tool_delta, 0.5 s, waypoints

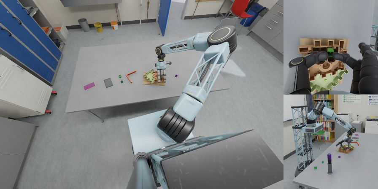R 216 831 692, 13 93 -33, -7 -33 -94, 12, tips 0 -19 158, 30 95 177, 0 16 160, -30 105 172. Base. Camera 877, 0 88 48, 100 0 0

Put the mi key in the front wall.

R501500500500486500488t500503499i500500500m500495498r500502498 B500500500
